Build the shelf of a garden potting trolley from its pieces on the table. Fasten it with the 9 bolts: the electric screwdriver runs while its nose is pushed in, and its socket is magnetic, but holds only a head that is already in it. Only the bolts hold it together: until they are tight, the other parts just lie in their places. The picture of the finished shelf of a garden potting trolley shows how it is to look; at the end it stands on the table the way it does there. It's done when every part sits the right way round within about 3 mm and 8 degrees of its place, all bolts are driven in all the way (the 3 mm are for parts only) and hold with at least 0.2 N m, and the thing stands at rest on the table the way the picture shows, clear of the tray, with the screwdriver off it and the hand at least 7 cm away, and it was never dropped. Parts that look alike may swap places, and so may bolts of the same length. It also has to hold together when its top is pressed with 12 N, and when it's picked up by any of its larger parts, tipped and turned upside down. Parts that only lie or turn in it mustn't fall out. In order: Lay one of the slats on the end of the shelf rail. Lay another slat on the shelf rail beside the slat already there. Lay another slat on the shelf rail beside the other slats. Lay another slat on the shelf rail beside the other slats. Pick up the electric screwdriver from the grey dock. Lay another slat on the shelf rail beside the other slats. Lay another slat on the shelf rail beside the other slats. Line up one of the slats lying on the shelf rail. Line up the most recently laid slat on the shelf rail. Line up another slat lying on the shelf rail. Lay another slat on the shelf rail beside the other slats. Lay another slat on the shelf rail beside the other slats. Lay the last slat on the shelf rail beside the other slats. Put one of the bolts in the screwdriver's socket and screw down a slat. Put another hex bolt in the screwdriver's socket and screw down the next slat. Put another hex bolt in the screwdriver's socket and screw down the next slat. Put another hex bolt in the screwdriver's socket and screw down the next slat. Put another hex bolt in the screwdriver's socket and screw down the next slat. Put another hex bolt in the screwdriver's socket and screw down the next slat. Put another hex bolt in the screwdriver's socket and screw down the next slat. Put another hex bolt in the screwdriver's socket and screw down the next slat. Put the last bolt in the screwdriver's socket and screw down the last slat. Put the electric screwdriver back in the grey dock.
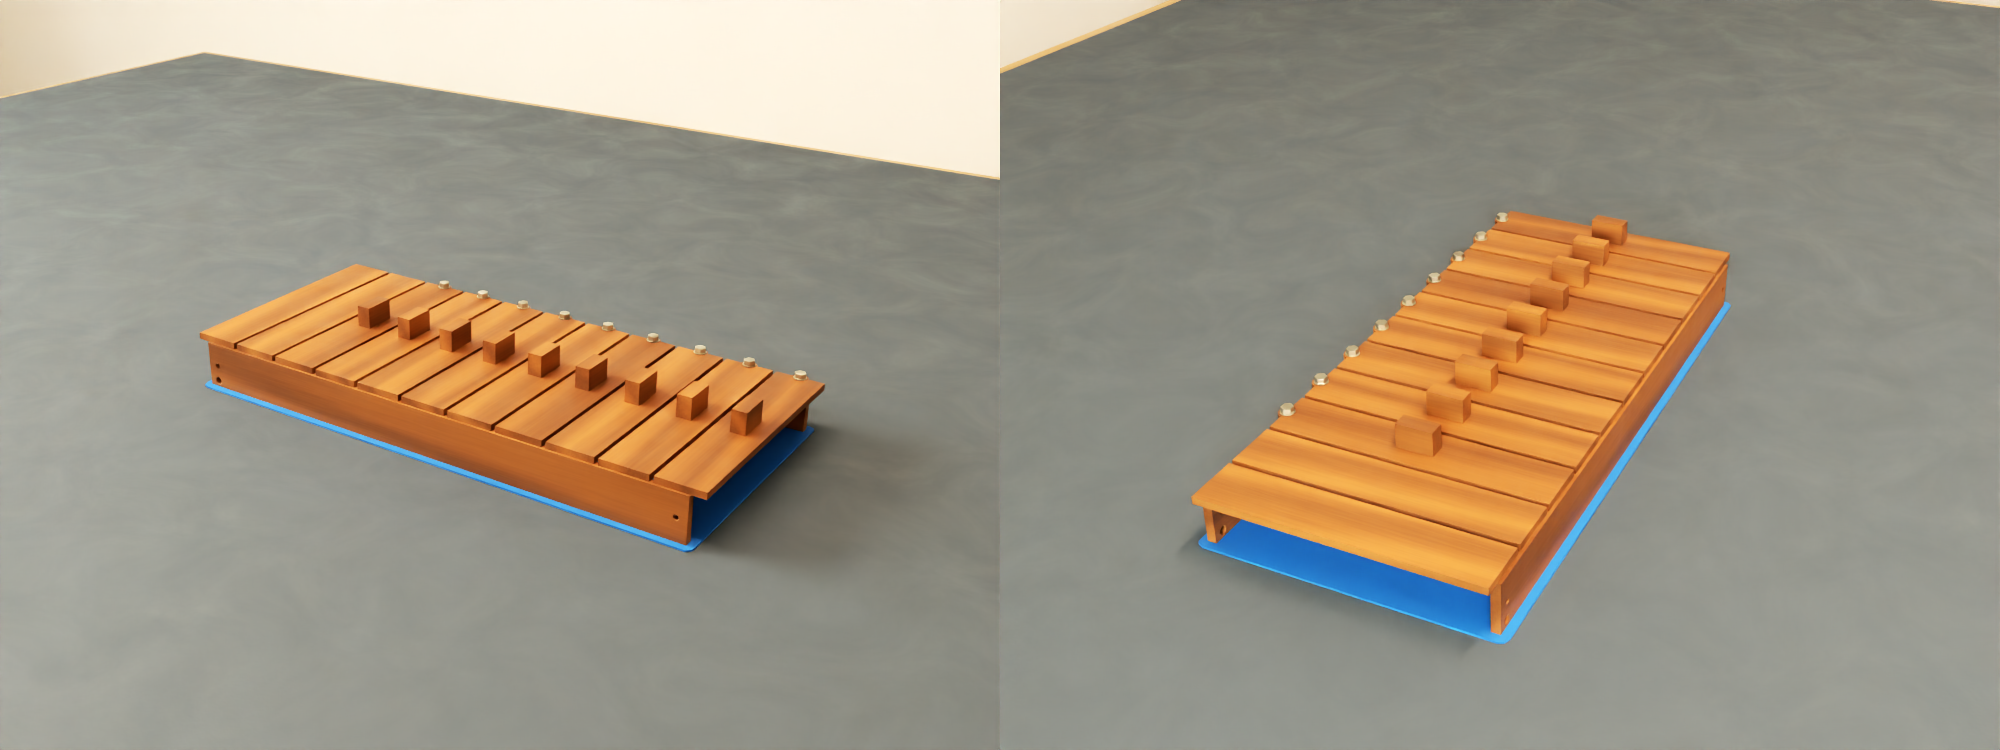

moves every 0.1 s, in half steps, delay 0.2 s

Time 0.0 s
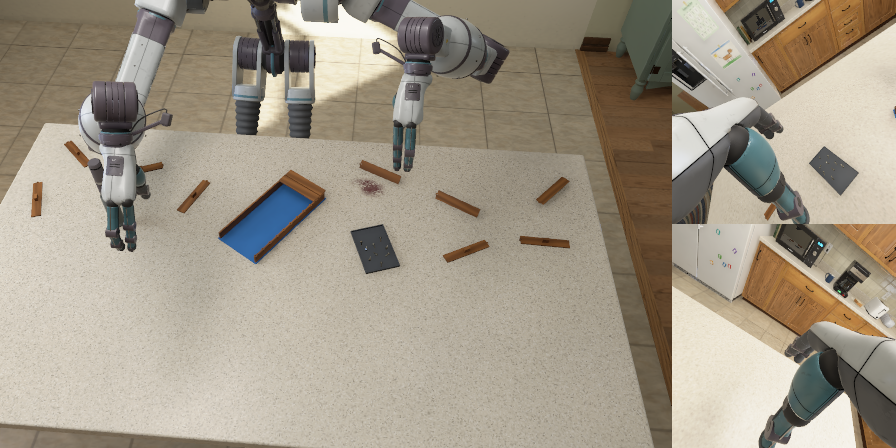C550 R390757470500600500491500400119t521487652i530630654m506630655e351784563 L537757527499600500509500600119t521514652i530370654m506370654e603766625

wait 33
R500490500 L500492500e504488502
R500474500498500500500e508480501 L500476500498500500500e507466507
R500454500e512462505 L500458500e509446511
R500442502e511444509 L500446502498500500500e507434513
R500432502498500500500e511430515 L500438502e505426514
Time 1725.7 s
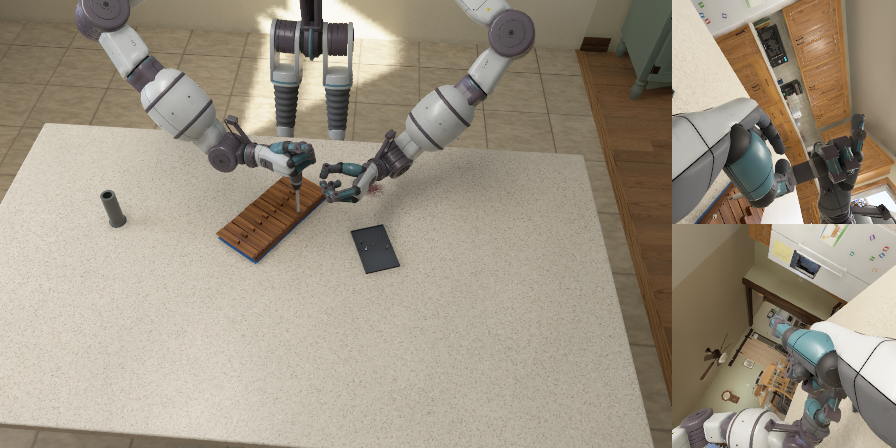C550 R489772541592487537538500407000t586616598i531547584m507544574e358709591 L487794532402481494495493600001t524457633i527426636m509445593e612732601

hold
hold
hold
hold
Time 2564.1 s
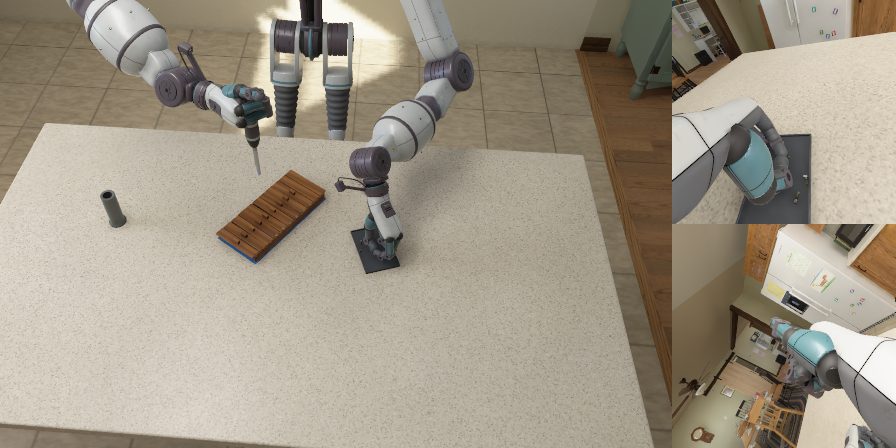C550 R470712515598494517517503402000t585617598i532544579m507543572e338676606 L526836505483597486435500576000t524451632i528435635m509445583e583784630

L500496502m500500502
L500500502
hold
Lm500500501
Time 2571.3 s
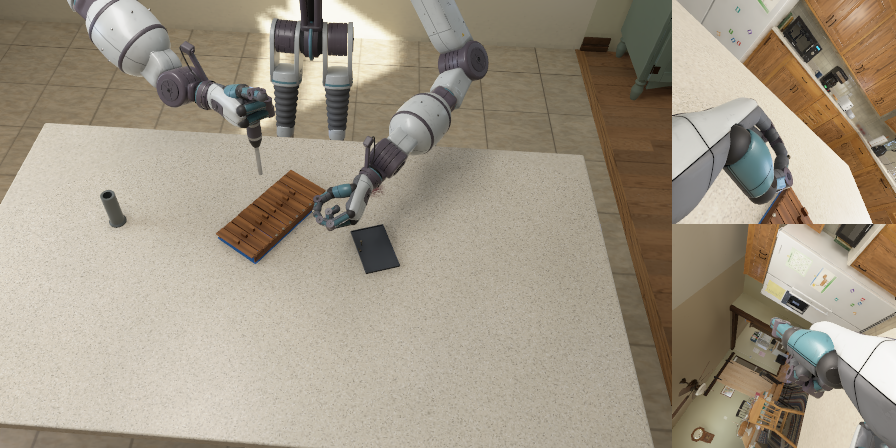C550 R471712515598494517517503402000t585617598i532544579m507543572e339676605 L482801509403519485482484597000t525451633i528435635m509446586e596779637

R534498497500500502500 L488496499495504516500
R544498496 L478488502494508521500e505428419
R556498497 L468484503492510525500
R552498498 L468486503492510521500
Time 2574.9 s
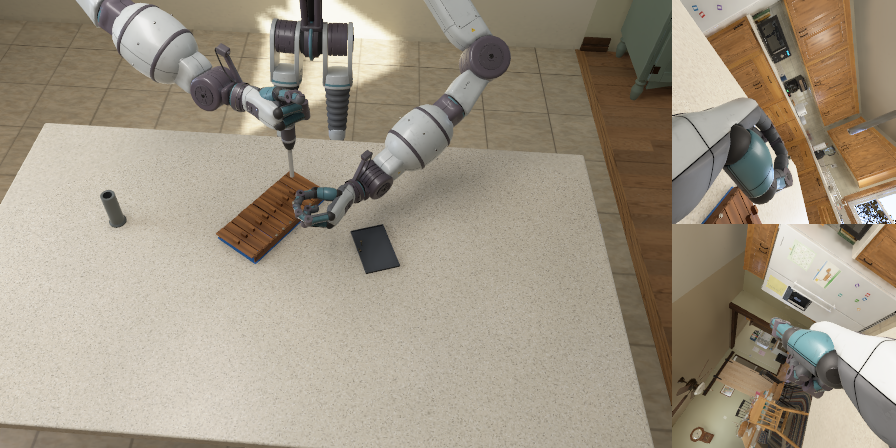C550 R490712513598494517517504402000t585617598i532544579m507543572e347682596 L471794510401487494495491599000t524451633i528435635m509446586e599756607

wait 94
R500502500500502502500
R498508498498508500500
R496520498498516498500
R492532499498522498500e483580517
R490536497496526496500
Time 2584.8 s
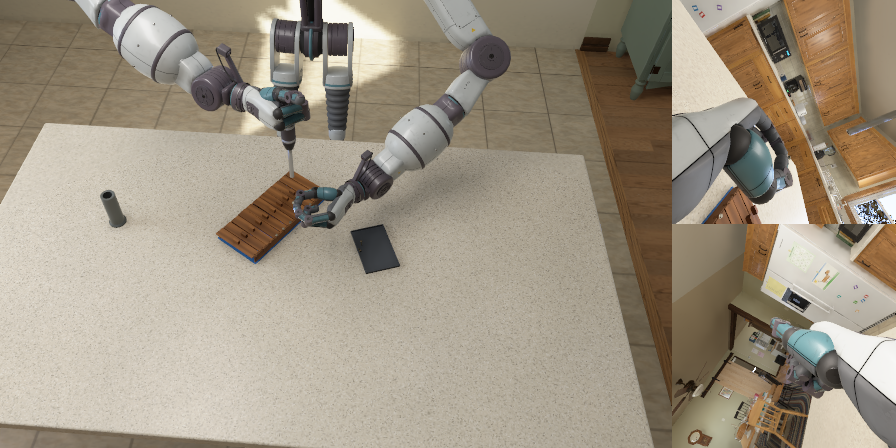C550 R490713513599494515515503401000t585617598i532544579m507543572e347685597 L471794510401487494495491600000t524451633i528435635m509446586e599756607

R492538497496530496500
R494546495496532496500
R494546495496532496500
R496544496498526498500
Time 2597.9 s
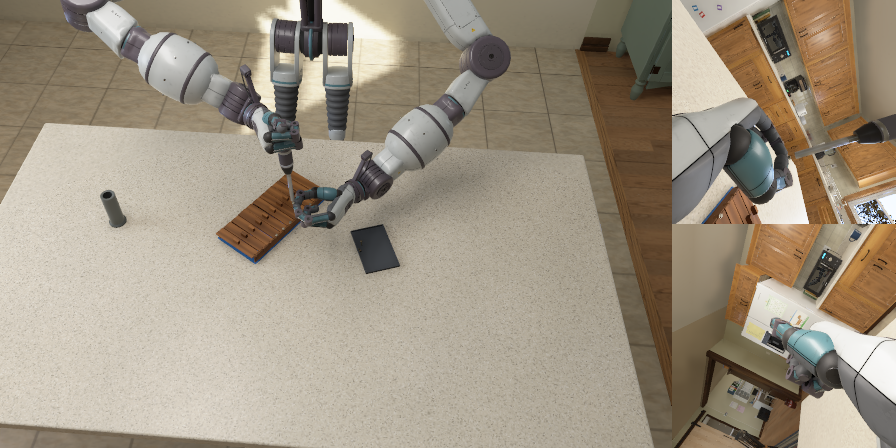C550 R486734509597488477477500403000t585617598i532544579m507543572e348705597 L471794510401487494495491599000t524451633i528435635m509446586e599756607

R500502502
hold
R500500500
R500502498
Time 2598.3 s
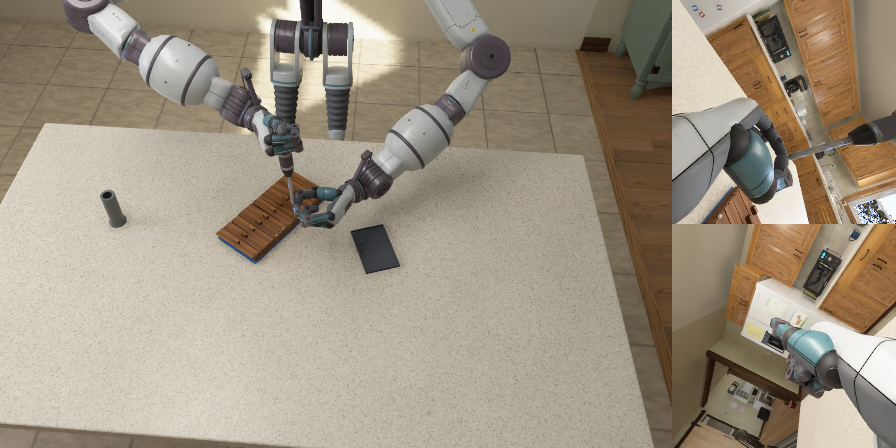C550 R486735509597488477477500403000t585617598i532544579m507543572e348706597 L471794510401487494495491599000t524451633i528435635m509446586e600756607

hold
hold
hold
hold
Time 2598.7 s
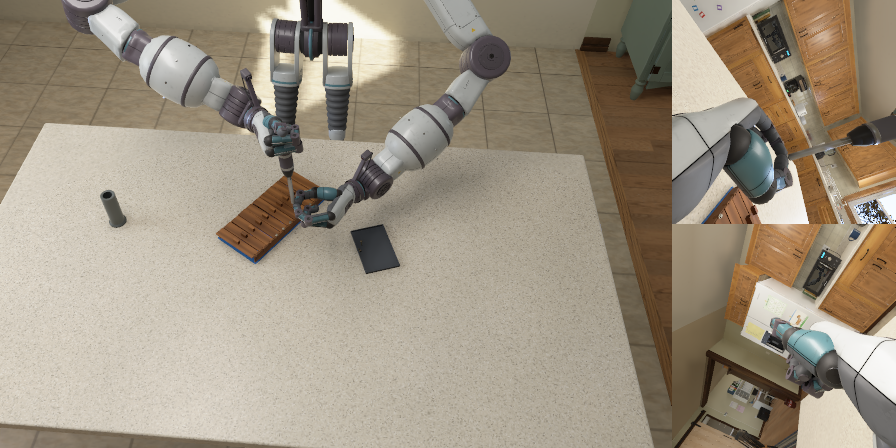C550 R486736509597488477477500403000t585617598i532544579m507543572e348707597 L471794510401487494495491599000t524451633i528435635m509446586e600756607

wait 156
Li500501500
Lt500499500i500501500
Lt500501500i500499500
hold
Lt500502500i500498500
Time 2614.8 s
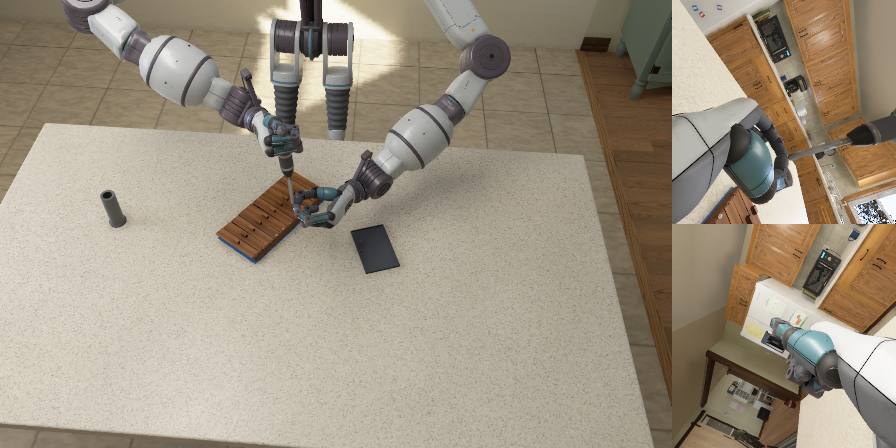C550 R486736509597488477477500403000t585617598i532544579m507543572e348707597 L471794510401487494495491599000t524451633i528435636m509445586e599756607

Lt500502500
Lt500505500i499495500
Lt500506500i499492500m500500503
Lt500504500
Lt500501500m500500503
Li500499500m500500503
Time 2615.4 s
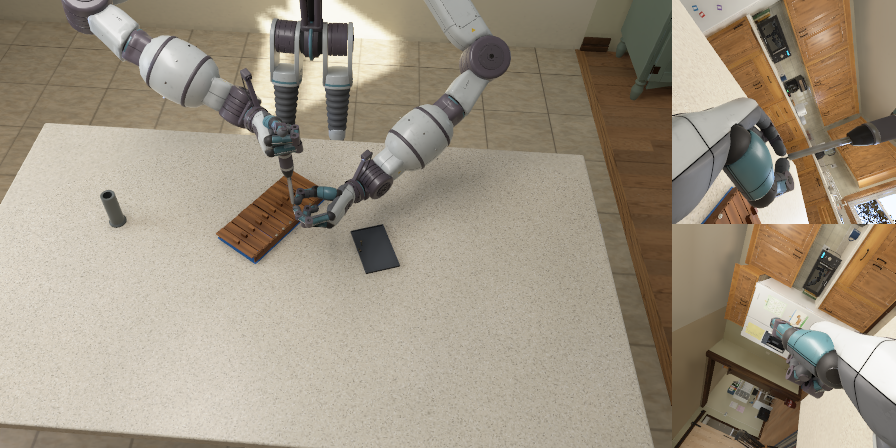C550 R486736509597488477477500403000t585617598i532544579m507543572e348707597 L471794510401487494495491599000t524457633i527428636m509446588e600756607

hold
Lm500500503
hold
R498496500e500490498
R492492501
R482490500 L500500500
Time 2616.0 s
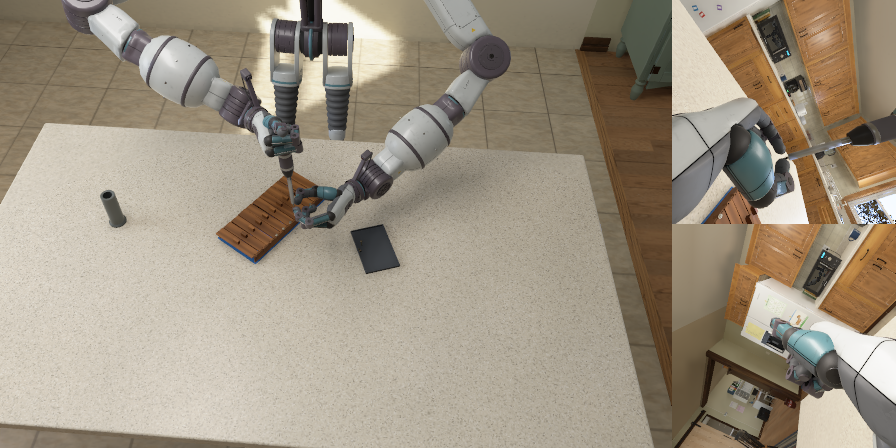C550 R486736509597488477477500403000t585617598i532544579m507543572e348707597 L471794510401487494495491599001t524457633i527426636m509446592e600756607

R468492499
R456500500500498502500
R452512500500492502500e470502529
R460532505500484504500
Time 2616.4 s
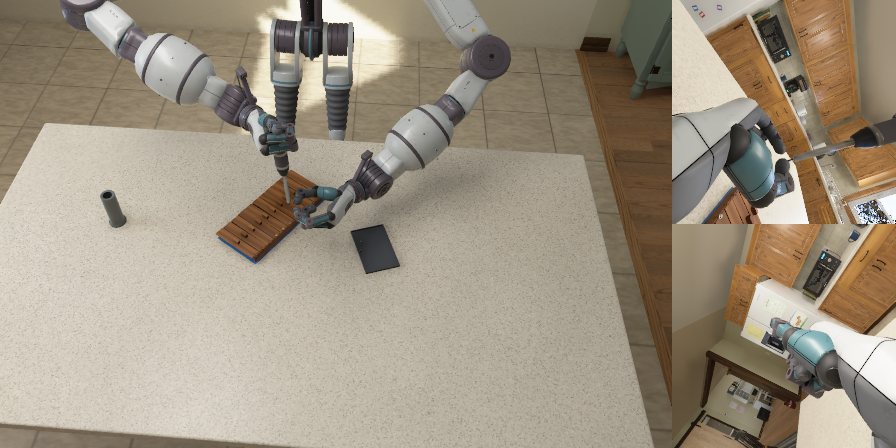C550 R482734509597488477477500403000t585617598i532544579m507543572e346705599 L471794510401487494495491599001t524457633i527426636m509446593e599756607

R475556508501476506500e489514515
R487572511503470506500e507500493
R491578513503466506500e520484476
R491580515503464508500
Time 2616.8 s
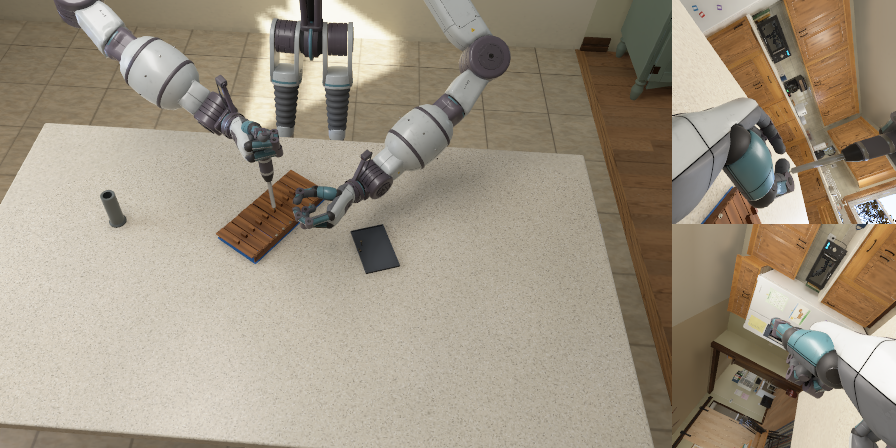C550 R474741511599490488488499401000t585617598i532544579m507543572e341708604 L471794510401487494495491599001t524457633i527426636m509446593e599756607

R491578515503464508500
R493570513501470508500e545480458
R495560510501476506500
R499550508500484504500
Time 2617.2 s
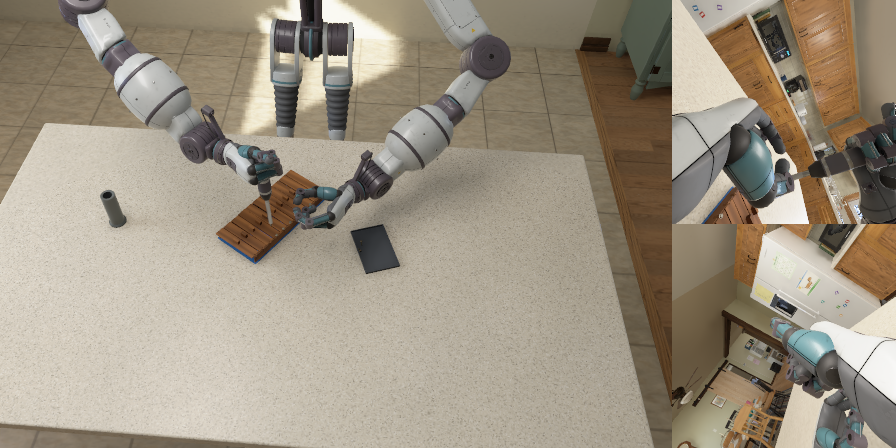C550 R472759515599493513513501401000t585617598i532544579m507543572e347705598 L471794510401487494495491599001t524457633i527426636m509446593e599756607

R500544504500490504500
R500534502
R500520500
R500512502
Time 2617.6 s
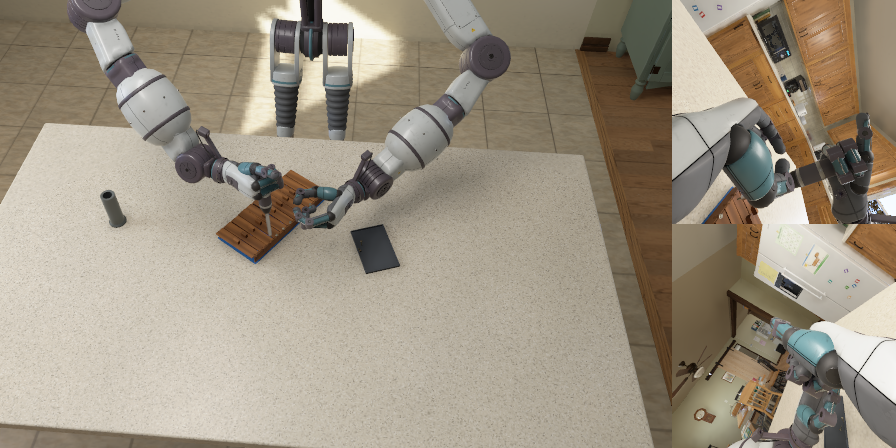C550 R472771517597495526526502403000t585617598i532544579m507543572e354706593 L471794510401487494495491599001t524457633i527426636m509446593e599756607

hold
hold
hold
hold
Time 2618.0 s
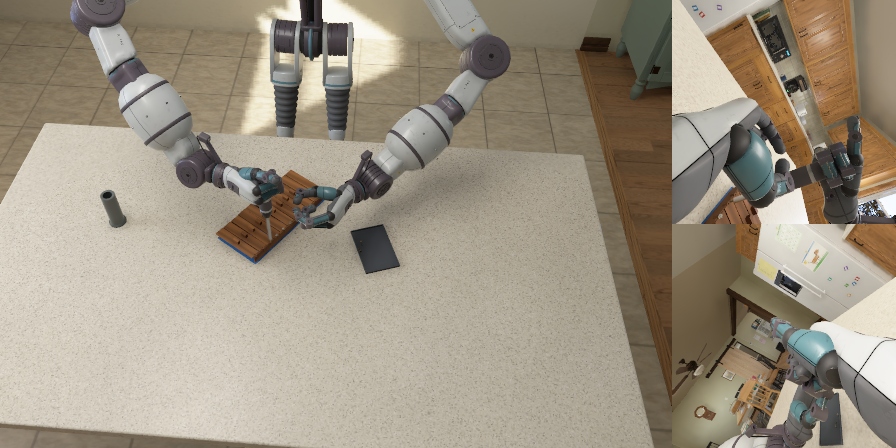C550 R472774517596495526526502404000t585617598i532544579m507543572e355708592 L471794510401487494495491599001t524457633i527426636m509446593e599756607

hold
hold
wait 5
L500502500498500504500
L498504500497498510500
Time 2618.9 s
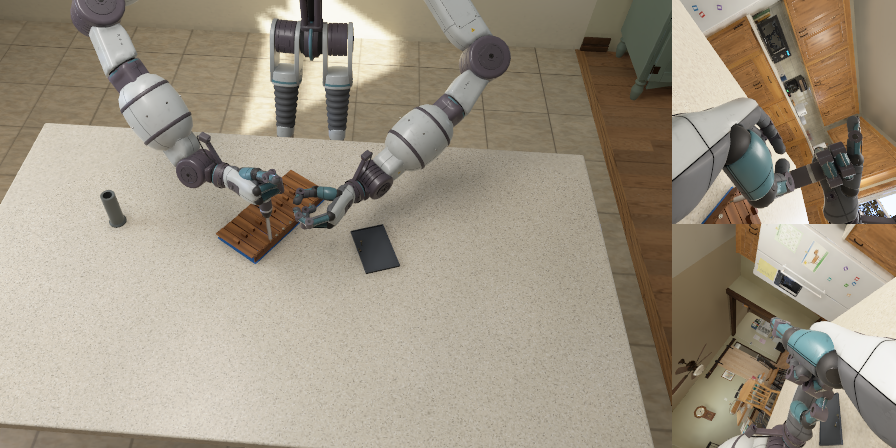C550 R472774517596495526526502404000t585617598i532544579m507543572e355708592 L471794510401487494495491599001t524457633i527426636m509446593e599756607

L498504500497498510500
hold
hold
hold
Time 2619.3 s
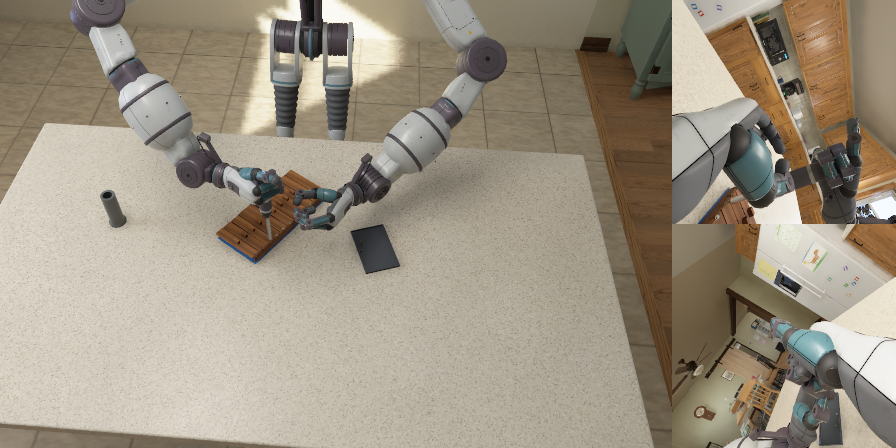C550 R472774517596495526526502404000t585617598i532544579m507543572e355708592 L471795510402481494495493600001t524457633i527426636m509446593e597758607

hold
hold
hold
hold
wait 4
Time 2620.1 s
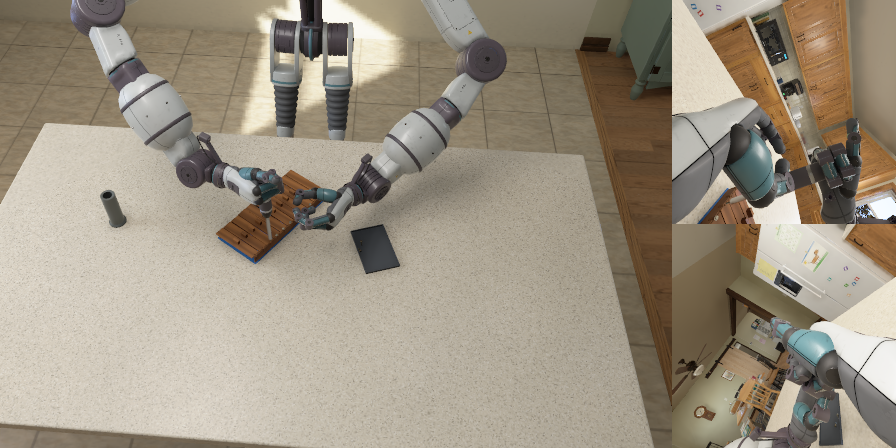C550 R472774517596495526526502404000t585617598i532544579m507543572e355708592 L471794510402481494495493600001t524457633i527426636m509446593e597758607

hold
hold
hold
hold
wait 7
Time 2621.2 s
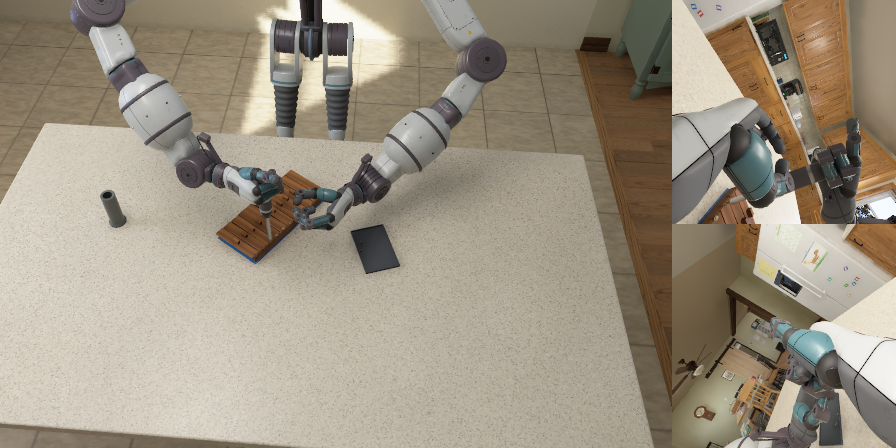C550 R472774517596495526526502403000t585617598i532544579m507543572e355708592 L471794510402481494495493600001t524457633i527426636m509446593e597758607

hold
hold
hold
hold
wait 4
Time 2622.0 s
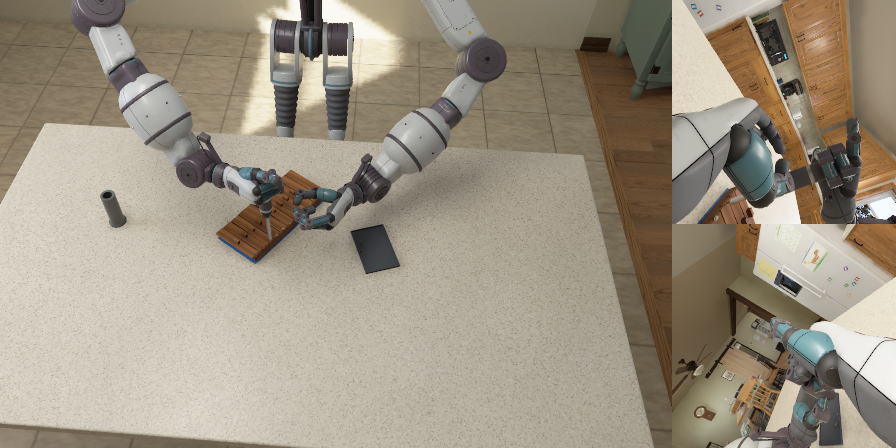C550 R472774517596495526526502404000t585617598i532544579m507543572e355708592 L471794510402481494495493600001t524457633i527426636m509446593e597758607

hold
hold
hold
hold
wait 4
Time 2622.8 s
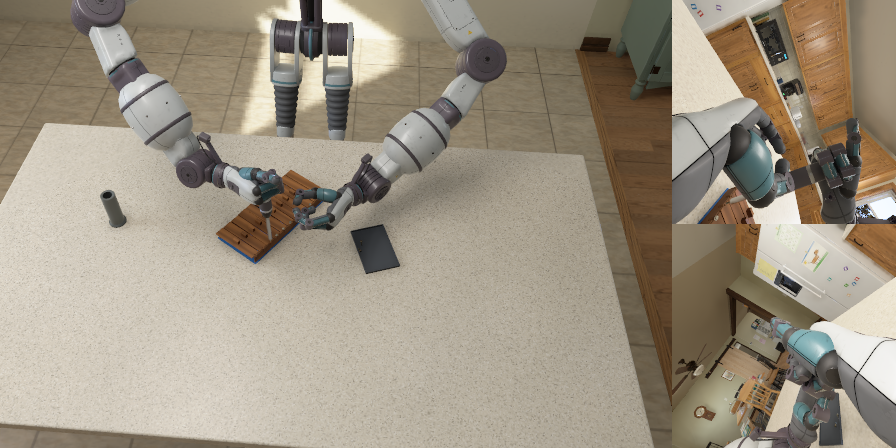C550 R472774517596495526526502404000t585617598i532544579m507543572e355708592 L471794510402481494495493600001t524457633i527426636m509446593e597758607

hold
hold
hold
hold
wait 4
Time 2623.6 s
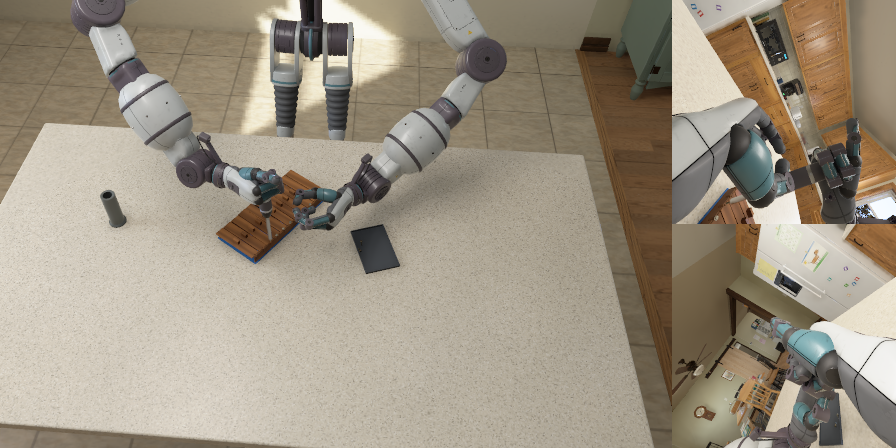C550 R472774517596495526526502404000t585617598i532544579m507543572e355708592 L471794510402481494495493600001t524457633i527426636m509446593e597758607

hold
hold
hold
hold
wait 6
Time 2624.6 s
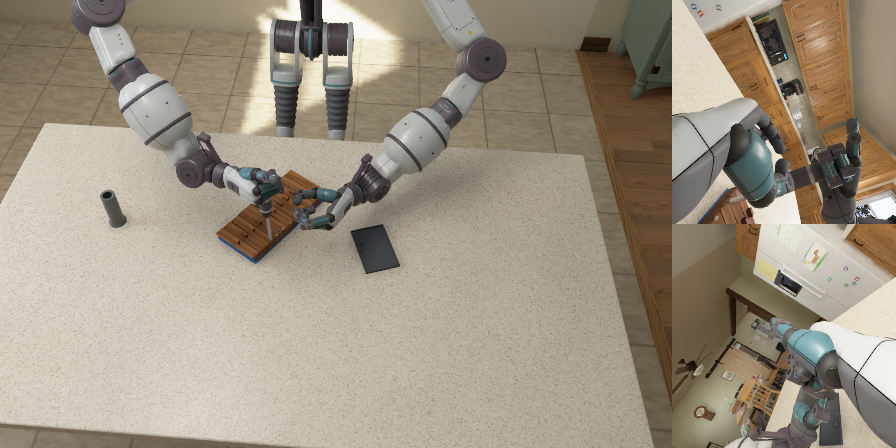C550 R472774517596495526526502404000t585617598i532544579m507543572e355708592 L471794510402481494495493600001t524457633i527426636m509446593e597758607

hold
hold
hold
hold
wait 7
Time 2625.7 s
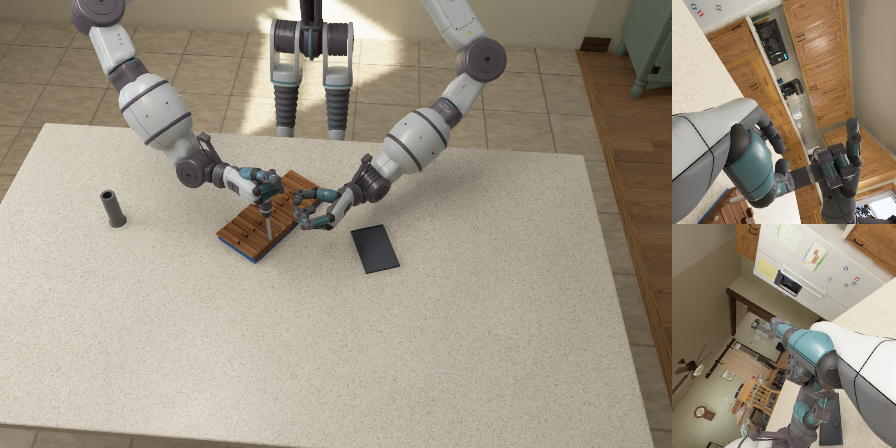C550 R472774517596495526526502404000t585617598i532544579m507543572e355708592 L471794510402481494495493600001t524457633i527426636m509446593e597758607

hold
hold
hold
hold
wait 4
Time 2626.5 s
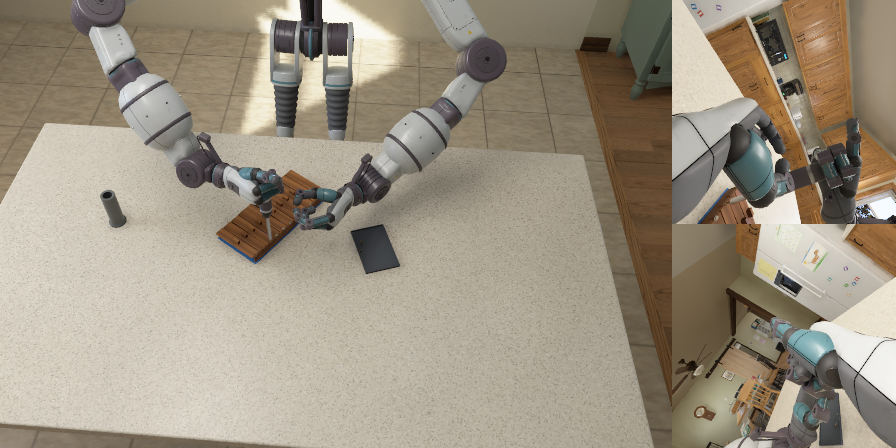C550 R472774517596495526526502404000t585617598i532544579m507543572e355708592 L471794510402481494495493600001t524457633i527426636m509446593e597758607

hold
hold
hold
hold
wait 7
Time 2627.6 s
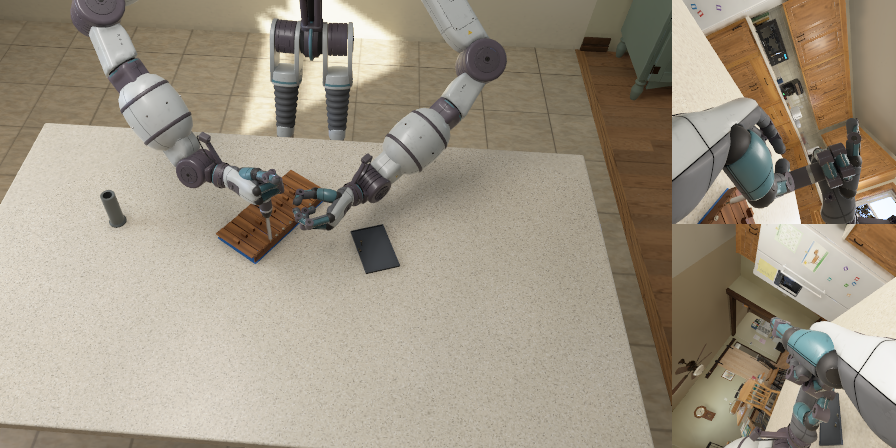C550 R472774517596495526526502404000t585617598i532544579m507543572e355708592 L471794510402481494495493600001t524457633i527426636m509446593e597758607

hold
hold
hold
hold
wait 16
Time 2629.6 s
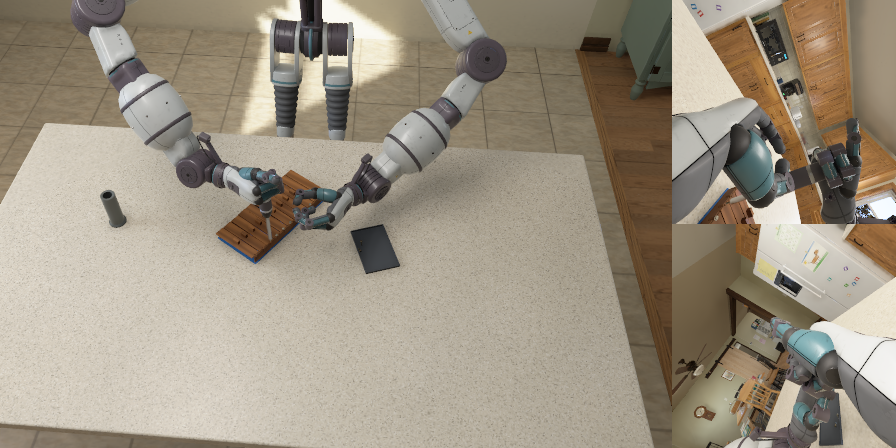C550 R472774517596495526526502404000t585617598i532544579m507543572e355708592 L471794510402481494495493600001t524457633i527426636m509446593e597758607

hold
hold
hold
hold
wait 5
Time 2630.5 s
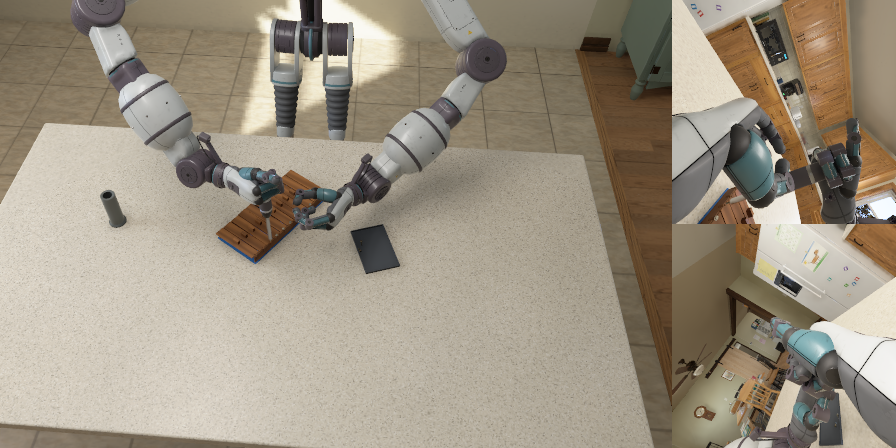C550 R472774517596495526526502404000t585617598i532544579m507543572e355708592 L471794510402481494495493600001t524457633i527426636m509446593e597758607

hold
hold
hold
hold
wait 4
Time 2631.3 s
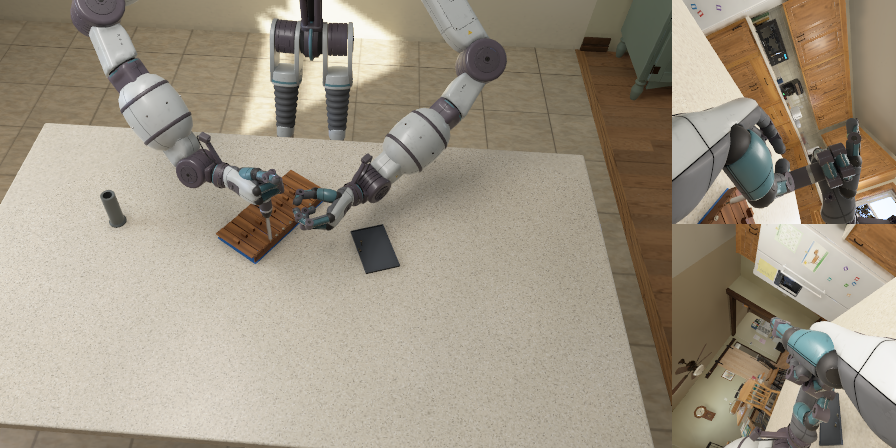C550 R472774517596495526526502404000t585617598i532544579m507543572e355708592 L471794510402481494495493600001t524457633i527426636m509446593e597758607

hold
hold
hold
hold
hold
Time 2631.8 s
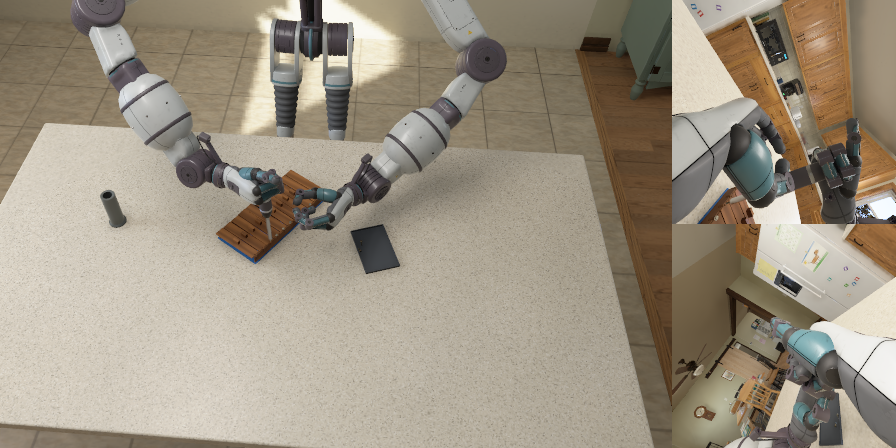C550 R472774517596495526526502404000t585617598i532544579m507543572e355708592 L471794510402481494495493600001t524457633i527426636m509446593e597758607

hold
hold
hold
hold
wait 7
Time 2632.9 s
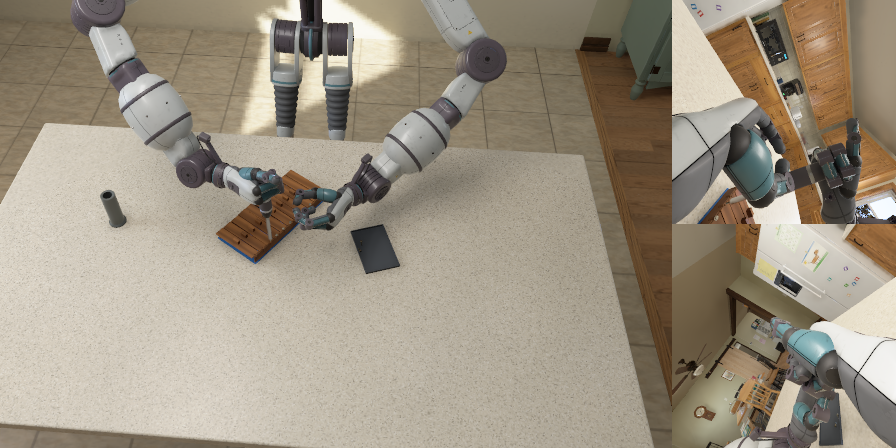C550 R472774517596495526526502404000t585617598i532544579m507543572e355708592 L471794510402481494495493600001t524457633i527426636m509446593e597758607

hold
hold
hold
hold
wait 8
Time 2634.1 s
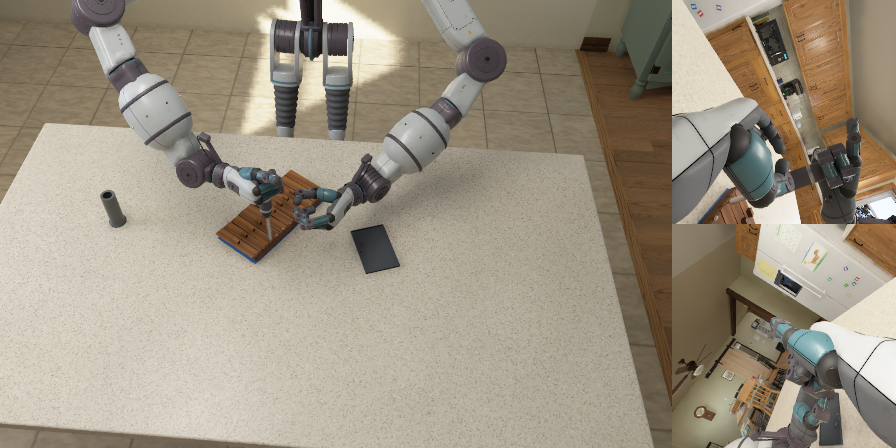C550 R472774517596495526526502404000t585617598i532544579m507543572e355708592 L471794510402481494495493600001t524457633i527426636m509446593e597758607

hold
hold
hold
hold
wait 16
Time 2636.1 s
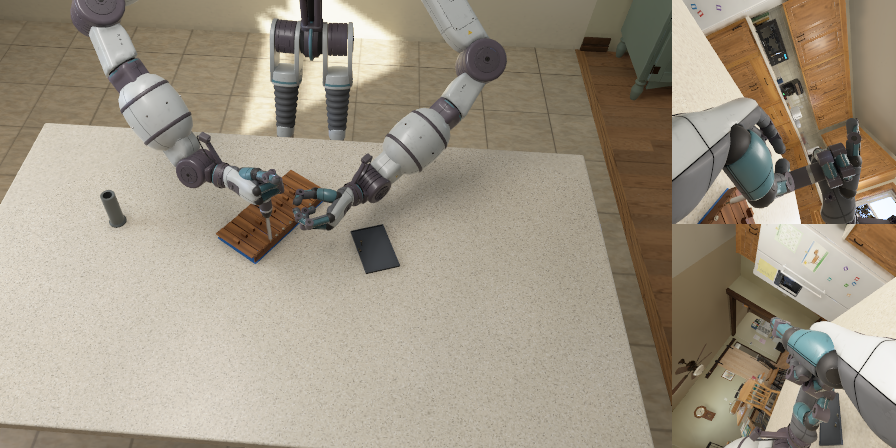C550 R472774517596495526526502404000t585617598i532544579m507543572e355708592 L471794510402481494495493600001t524457633i527426636m509446593e597758607

hold
hold
hold
hold
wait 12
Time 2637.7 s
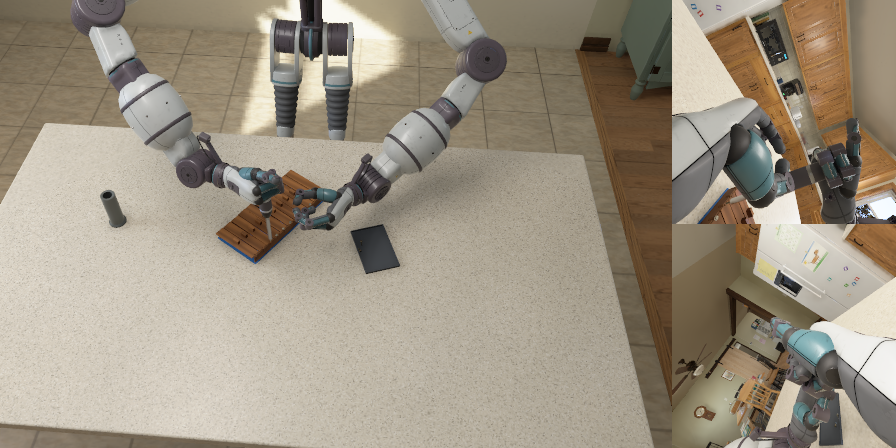C550 R472774517596495526526502404000t585617598i532544579m507543572e355708592 L471794510402481494495493600001t524457633i527426636m509446593e597758607

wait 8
R498500500
R496502500
R496504502
R496504502
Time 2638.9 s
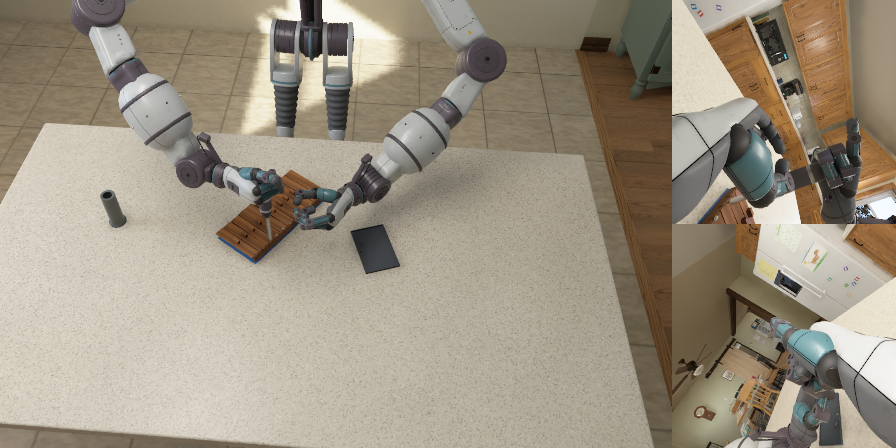C550 R472774517596495526526502404000t585617598i532544579m507543572e355708592 L471794510402481494495493600001t524457633i527426636m509446593e597758607

R498504500
hold
R500502500
hold
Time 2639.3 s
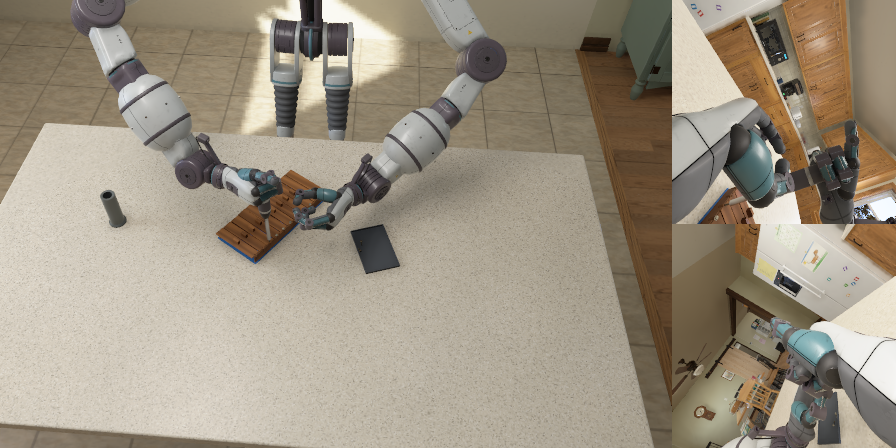C550 R471775517596495526526502403000t585617598i532544579m507543572e355708592 L470794510402481494495493600001t524457633i527426636m509446593e597758607

R500502502
hold
hold
hold
hold
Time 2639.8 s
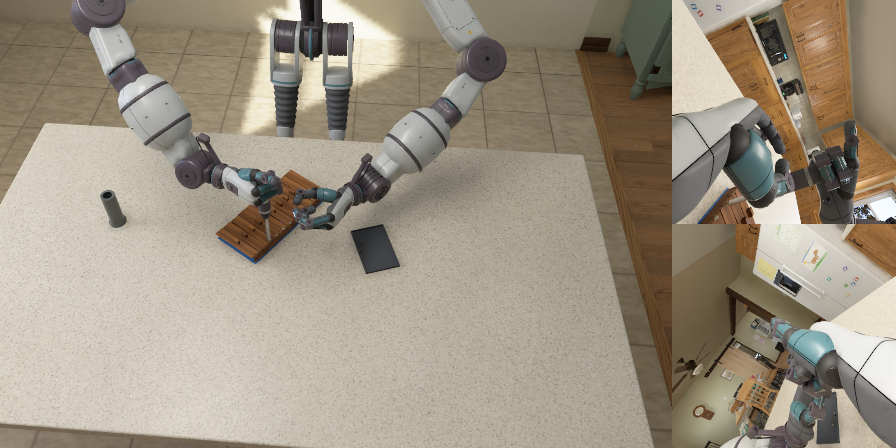C550 R471776518596496526526502404000t585617598i532544579m507543572e355708592 L471795510402481494495493600001t524457633i527426636m509446593e597758607

hold
L500498500
hold
hold
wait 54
